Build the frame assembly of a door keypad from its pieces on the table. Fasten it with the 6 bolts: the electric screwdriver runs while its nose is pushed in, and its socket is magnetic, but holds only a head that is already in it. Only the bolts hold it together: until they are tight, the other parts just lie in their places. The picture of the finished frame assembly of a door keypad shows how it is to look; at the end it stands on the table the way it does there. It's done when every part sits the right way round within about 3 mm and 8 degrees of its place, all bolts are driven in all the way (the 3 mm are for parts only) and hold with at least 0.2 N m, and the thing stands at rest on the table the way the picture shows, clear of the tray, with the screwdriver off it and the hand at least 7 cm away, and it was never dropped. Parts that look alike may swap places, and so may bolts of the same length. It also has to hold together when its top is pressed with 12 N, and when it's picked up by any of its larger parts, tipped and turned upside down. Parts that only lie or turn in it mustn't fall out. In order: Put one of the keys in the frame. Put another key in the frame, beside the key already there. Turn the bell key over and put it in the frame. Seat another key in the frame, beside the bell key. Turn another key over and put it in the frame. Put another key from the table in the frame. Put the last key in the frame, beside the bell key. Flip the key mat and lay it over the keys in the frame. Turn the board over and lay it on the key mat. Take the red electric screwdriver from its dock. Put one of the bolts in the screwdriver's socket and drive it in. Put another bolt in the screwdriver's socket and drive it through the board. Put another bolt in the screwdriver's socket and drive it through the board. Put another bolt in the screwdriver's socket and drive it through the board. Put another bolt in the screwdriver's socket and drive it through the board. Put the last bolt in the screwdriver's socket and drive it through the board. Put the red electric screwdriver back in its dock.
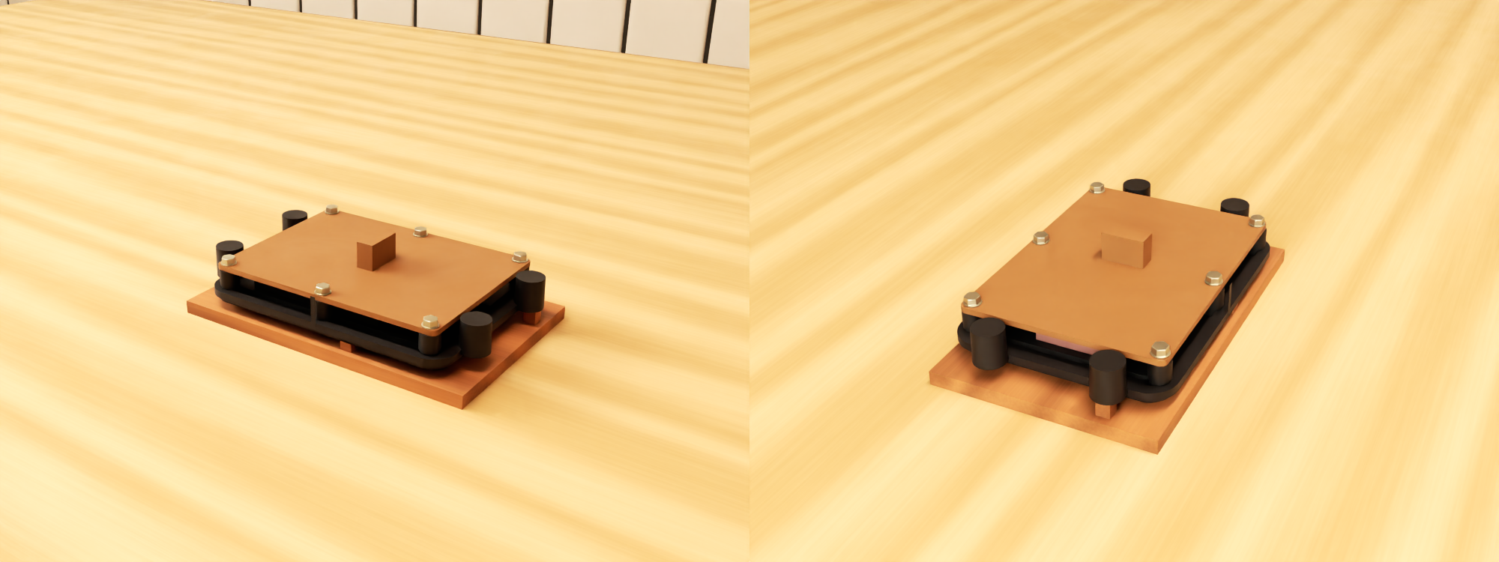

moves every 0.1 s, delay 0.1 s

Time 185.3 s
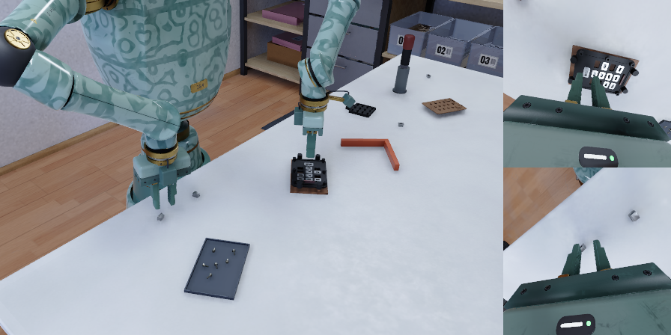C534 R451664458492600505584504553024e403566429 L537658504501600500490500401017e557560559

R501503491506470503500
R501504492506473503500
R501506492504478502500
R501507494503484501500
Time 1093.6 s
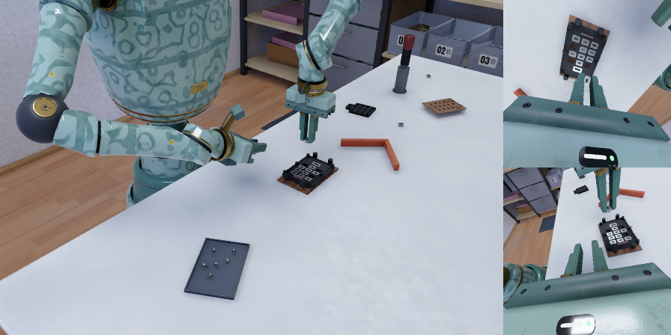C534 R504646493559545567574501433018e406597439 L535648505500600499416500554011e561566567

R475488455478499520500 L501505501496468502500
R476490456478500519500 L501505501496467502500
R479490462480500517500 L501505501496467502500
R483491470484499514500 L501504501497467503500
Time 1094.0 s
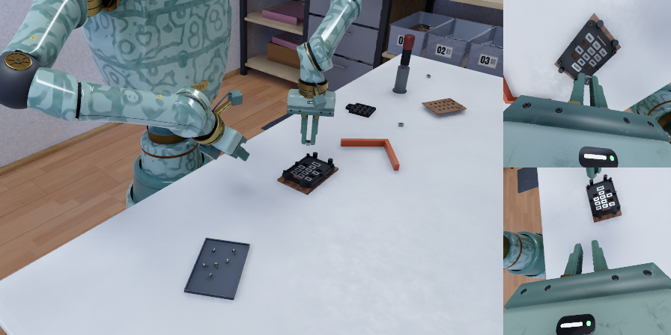C534 R494641474543577547574500433018e404575431 L536651505499600493401499510011e562571572

R488494479488499511500 L501504501497467503500
R493496487492500507500 L501505501496467504500
L501505501496467504500
R499499499 L501506501497469504500
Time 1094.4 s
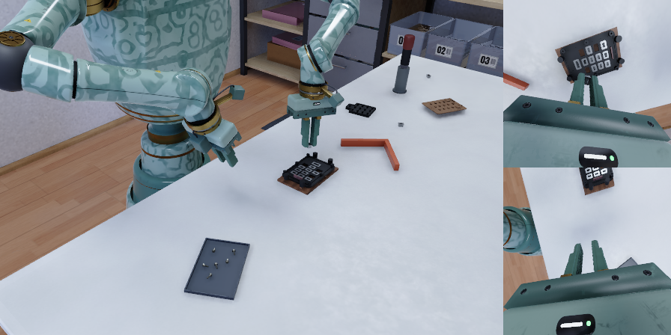C534 R488638464529590533575500433018e405568429 L536653505499599488408494462011e562577576

L500508500497473504500
L498511500498479503500
L496513499499486502500
L495513498499492501500
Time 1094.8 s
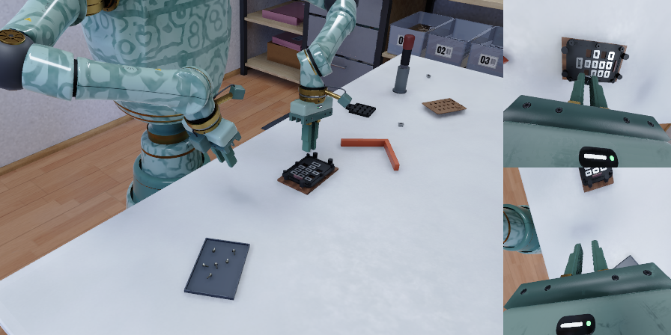C534 R488638464529590532575500433018e405568429 L536656505499599483430487429011e561583580

L496510498
L497506499499499500500
L499503500
hold
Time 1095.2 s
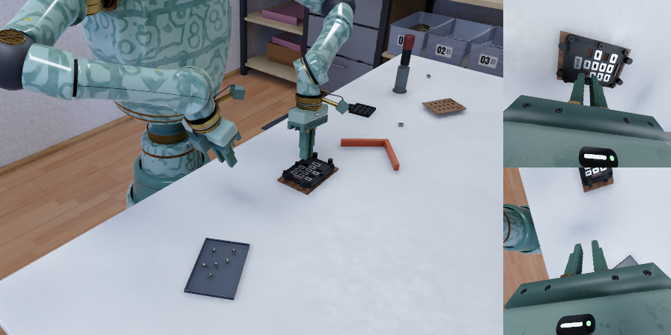C534 R488638464529590532575500433018e405568429 L535661504499598482436486424011e560587579

hold
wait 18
L500500500
L500501500
L500503500
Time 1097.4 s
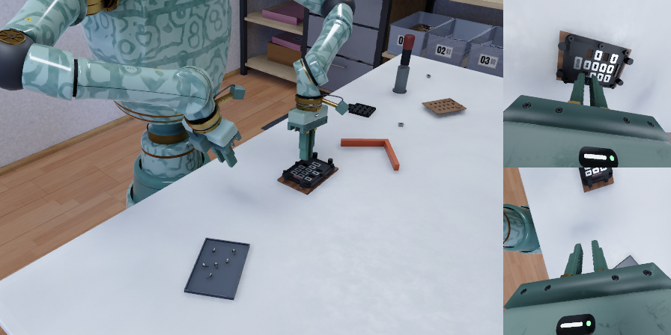C534 R488638464529590532575500433018e405568429 L535661504499598482436485424011e560587579

L501504501501500500500
L501504501
L500504500
L500504500
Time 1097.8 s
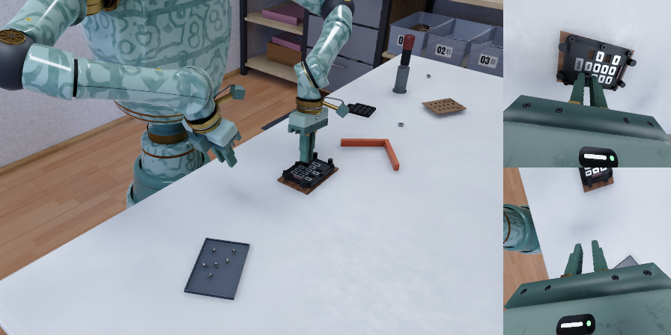C534 R488638464529590532575500433018e405568429 L535663504499599483436486424011e559588579

L500503500
L500503500
L500503500
L500502500
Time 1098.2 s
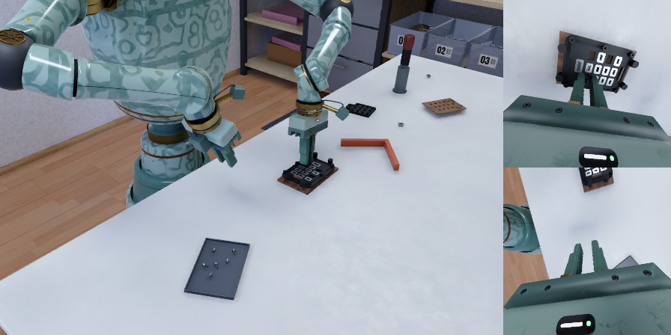C534 R488638464529590532575500433018e405568429 L535665504499599483436486424011e559589579

L499502500
hold
L500500500
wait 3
L499499500
hold
hold
L499500501
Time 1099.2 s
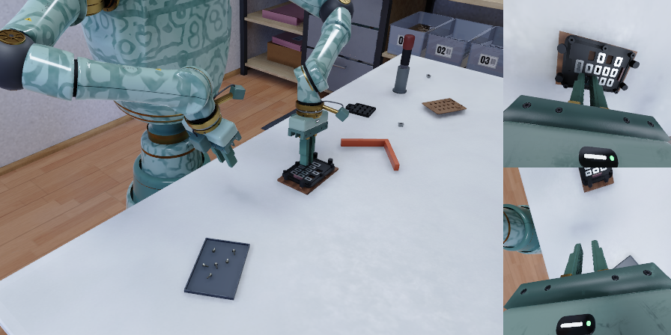C534 R488638464529590532575500433018e405568429 L535665504499599483436486424011e558589579

L499500502
L499501502500501501500
L499501503
L499501503502500500500
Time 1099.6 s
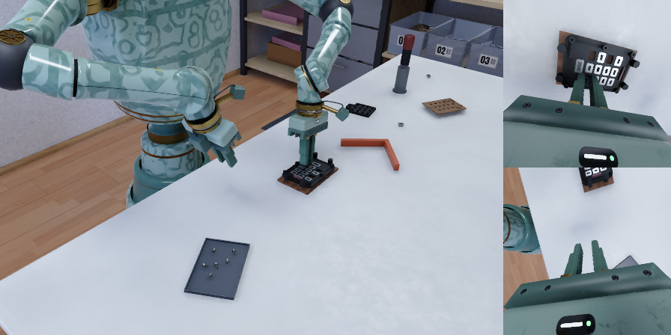C534 R488638464529590532575500433018e405568429 L535665504498598483436486425011e559589579

L499501502504500500500
L499501502506500500500
L499501501508500500500
L499501501509500499500
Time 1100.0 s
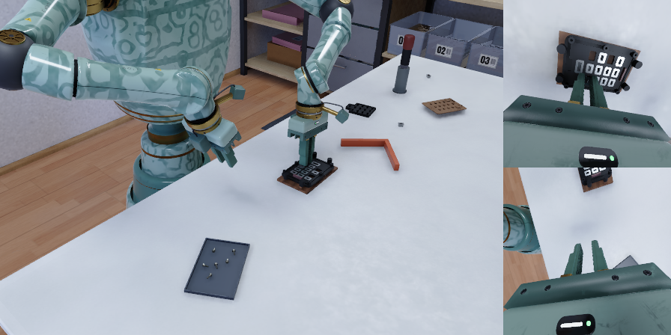C534 R488638464529590532575500433018e405568429 L535666505498599489436490424011e558589577

L500501500509500499500
L500500500507500500500
hold
L500500500
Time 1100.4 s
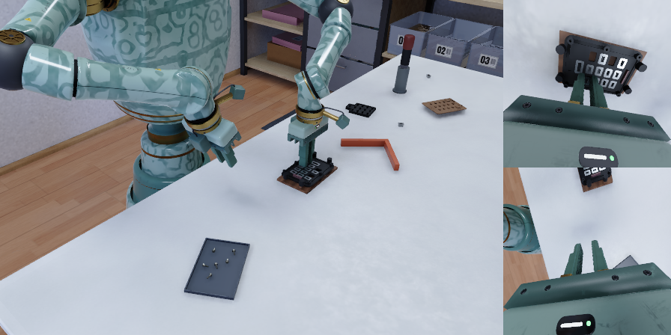C534 R488638464529590532575500433018e405568429 L535666505499600500436499424011e557587570

hold
L500500500
hold
L500500500500500499514
L500500500500500499505
hold
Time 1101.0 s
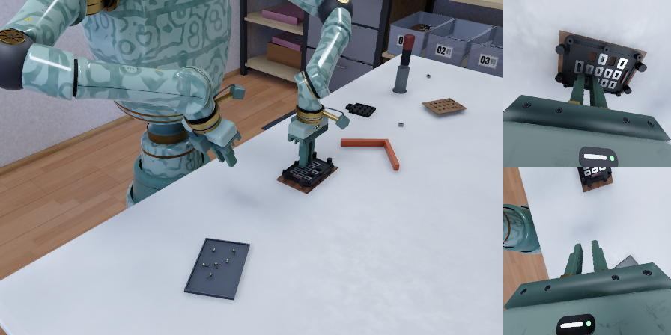C534 R488638464529590532575500433018e405568429 L535666505499600500436500424022e556587570

hold
hold
hold
L500498500
L500495500
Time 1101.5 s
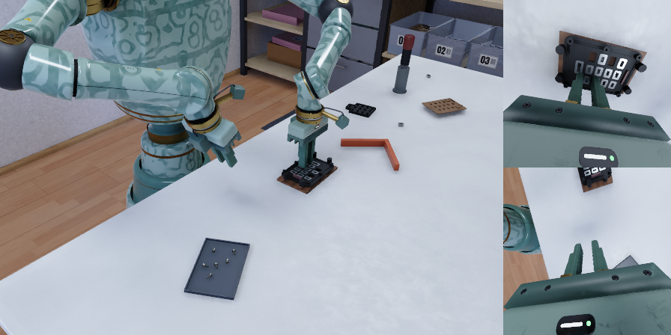C534 R488638464529590532575500433018e405568429 L535666505500600500435500424016e556587569

L500490500
L499484500
L499482500
L500486501
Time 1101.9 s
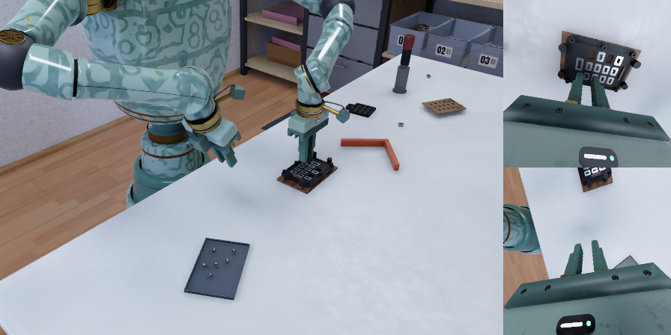C534 R488638464529590532575500433018e405568429 L535661504500600500436500424016e557585570

L500491501
L500496500
hold
hold
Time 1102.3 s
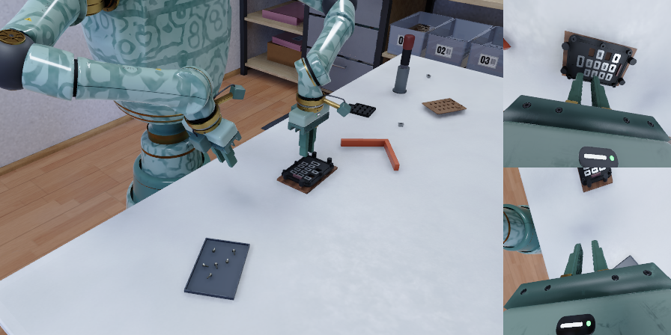C534 R488638464529590532575500433018e405568429 L535658505500600500436500424016e558582570

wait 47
B500501500
B500507500
B500516500
B500525500
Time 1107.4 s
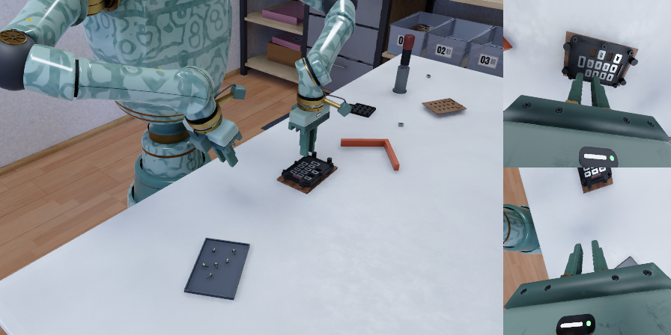C534 R488638464529590532575500433018e406568430 L535658505500600501435500424016e559582571

B500535500
B500543499
B500550499
B500555499
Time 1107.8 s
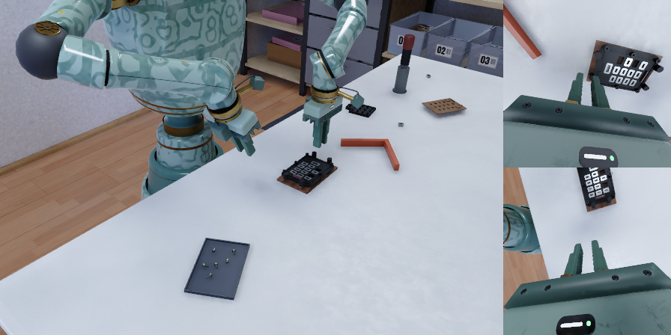C534 R500638477529590532575500433018e415568441 L547658518500600500435500424016e568582581

B500560499
B500563500
B501563500
B501561499
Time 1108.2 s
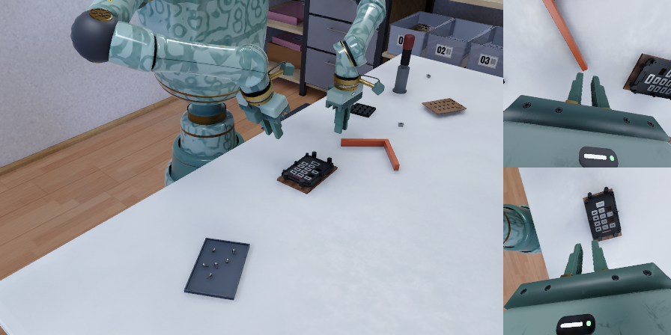C534 R517638497529590532574500433018e431568459 L564658537500600500435500424016e585582600

B500559499
B500554500
B500548500
B500540500
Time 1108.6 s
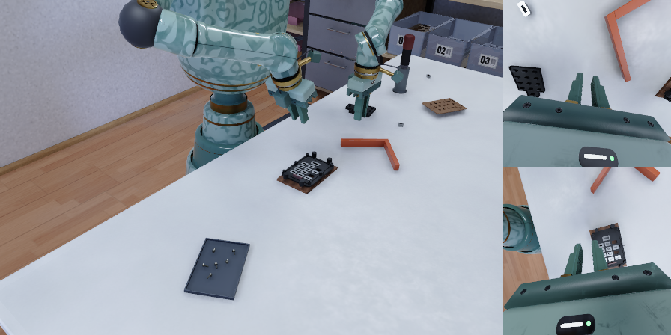C534 R533637515529590531574500433018e448568478 L580658555499600500435500424016e602582618

B500532499
B500522499
B500512500
hold
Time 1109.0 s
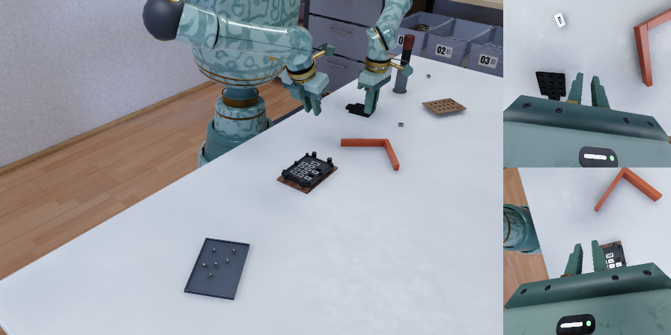C534 R541638524529590531574500433018e457568488 L588658564499600500435500424016e611582628

hold
hold
hold
hold
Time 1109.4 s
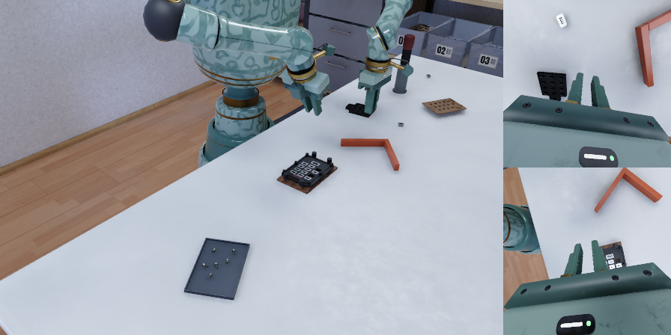C534 R541638524529590532574500433018e458568489 L588658564500600500435500424016e612582629

hold
hold
hold
hold
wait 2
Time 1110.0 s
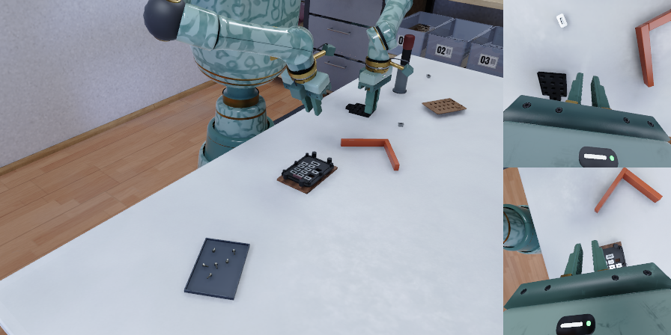C534 R541638524529590532574500433018e458568489 L588658564500600500435500424016e612582629

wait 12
L500498501
L502495503
L504488505500501500534
L506477508500503500500
L507466510500504500500
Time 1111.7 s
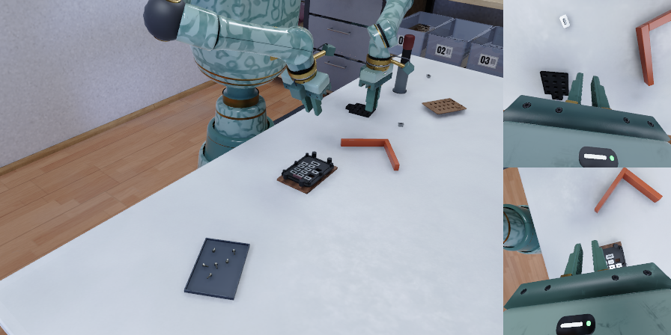C534 R541638524529590532574500433018e458568489 L589656565500600500435500424024e613581630

L506457510500505500500
L506451509500506500500
L506448508500507500500
L507448508501507500500
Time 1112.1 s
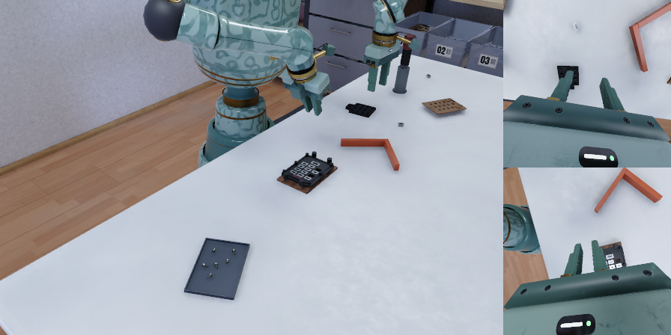C534 R541638524529590532574500433018e458568489 L592639569500600500429500429050e617570636

L509451510501507501500
L512458513501507501500
L518468521501507500500
L525479529500506500500
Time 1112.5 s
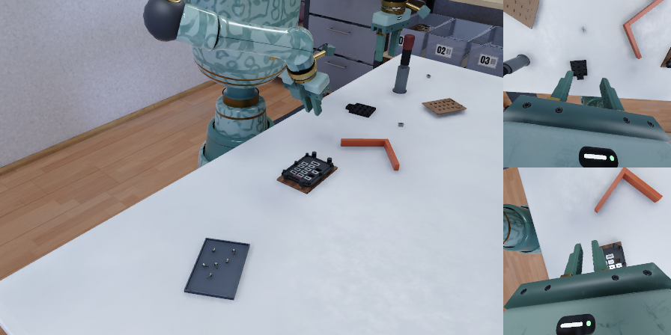C534 R541638524529590532574500433018e458568489 L596619573500600500422500437050e620557642

L531489537500506500500
L534496541501507500500
L535499541501507500500
L535500540500507500500
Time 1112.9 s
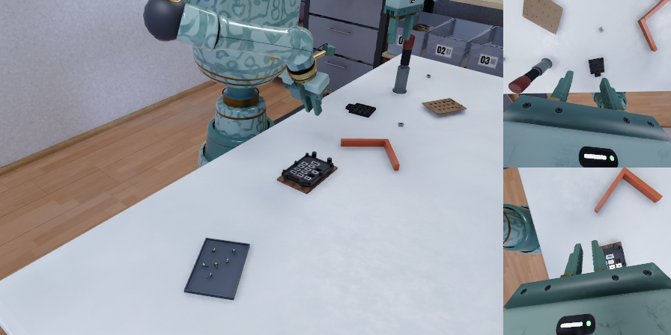C534 R541638524529590532574500433018e458568489 L608613588500600500416500445050e621553659

L535500541500507500500
L535499540500506500500
L535500540501506500500
L535501540501507500500
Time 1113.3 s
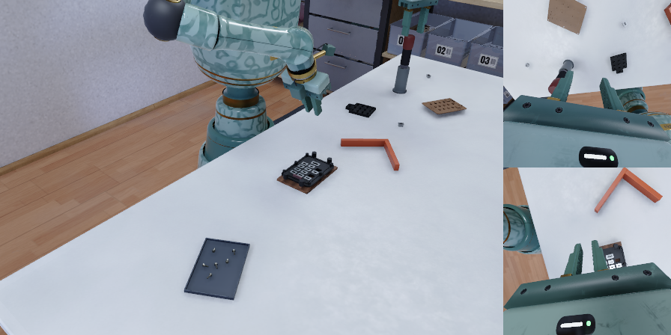C534 R541638524529590532574500433018e458568489 L623613605499600499411499454050e618553677

L535501540501507499500
L535500540500506499500
L535499540500506500500
L534500540500507500500
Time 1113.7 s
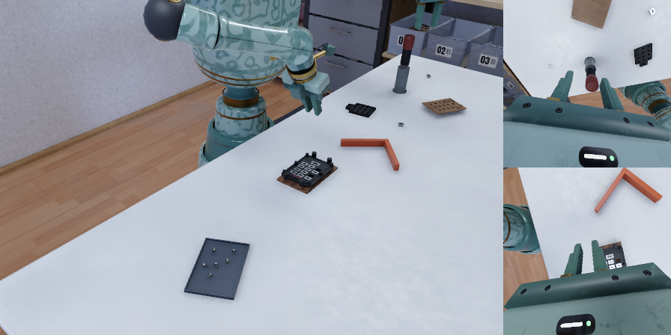C534 R541638524529590532574500433018e458568489 L638613622500600500407499463050e614553690

L532503538501507499500
L530507535501507499500
L524516528500507500500
L517527520500507500500
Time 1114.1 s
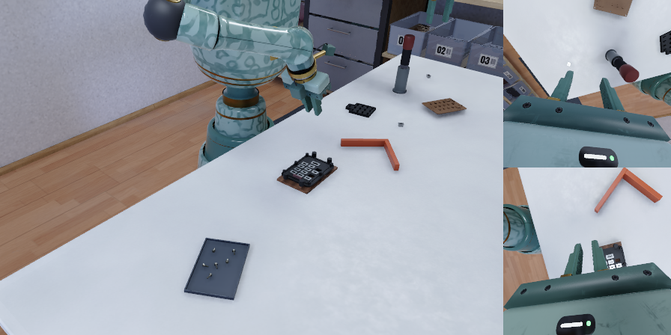C534 R541638524529590532574500433018e458568489 L652615638499600500404499473050e610555697

L510539512501506499500
L506547505500506499500
L503552502500507499500e505509490
L502552502500507499500
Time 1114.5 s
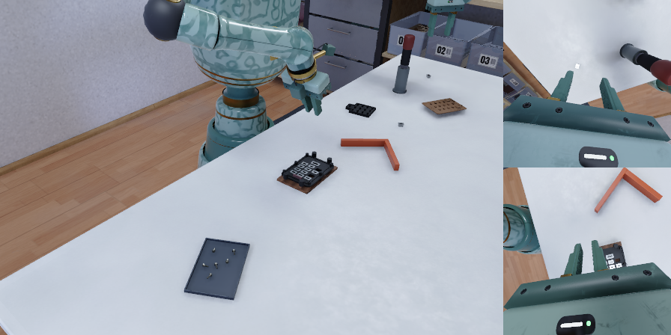C534 R541638524529590532574500433018e458568489 L658630644499600500402499482050e611558696

L502550502499506499500
L504548504499505500500
L507541507500504500500
L509533509500503499500
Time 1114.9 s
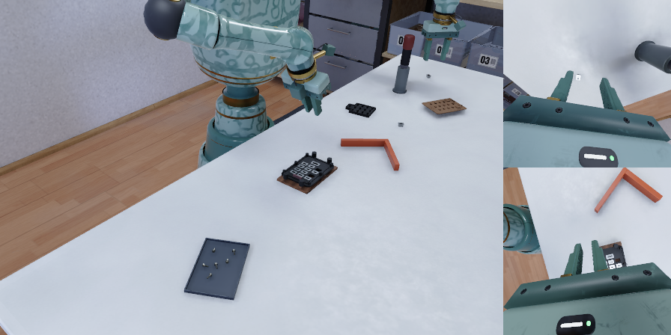C534 R541638524529590532574500433018e458567489 L660652646499600500400499491050e613564690

L508522508
L505512506
L502504503
hold
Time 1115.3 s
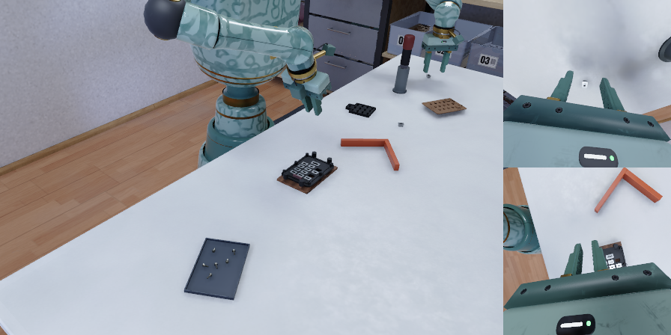C534 R541638524529590532574500433018e458567489 L663662649499600500400499494050e614569686

hold
hold
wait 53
L500500500500500500472
R498500498 L499501503500499500500
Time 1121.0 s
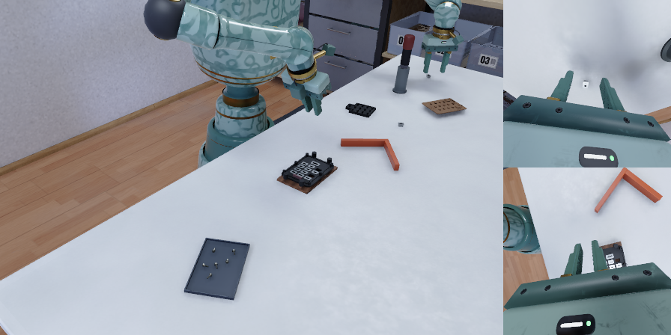C534 R541638524529590532574500433018e458567489 L663663650500600500400500494050e614569686

R494500494 L498503507500497500500
R488500486 L498506511500495500500
R482500478 L498509513500494500500
R476500471 L498510512500494500500
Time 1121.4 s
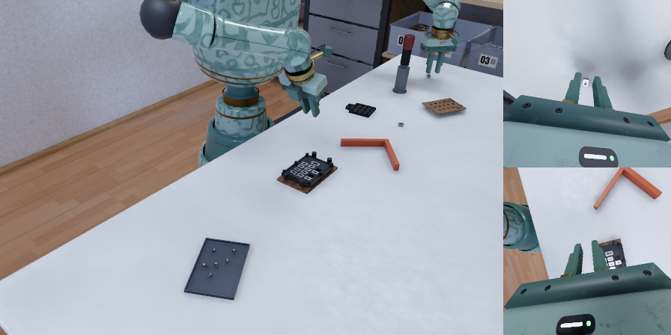C534 R538638521529590531574499433018e455567490 L663664652500600500401500490022e614569687

R470500466 L498510509500496500500
R469499467 L499508505499498500500
R471499471 L499505502
R478499478500499501500 L499502500
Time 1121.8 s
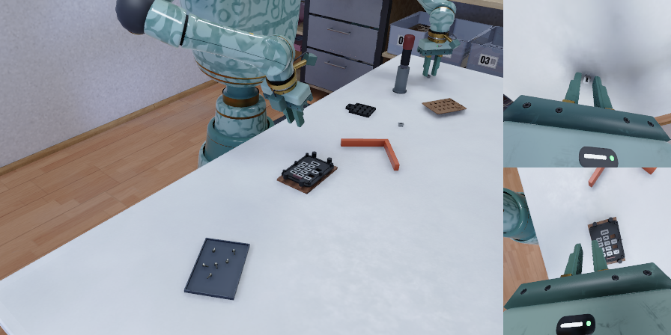C534 R527638507529590532574499433018e442565491 L662669656499600500401499484022e613571688

R486500485 L499501500
R493500492
hold
hold
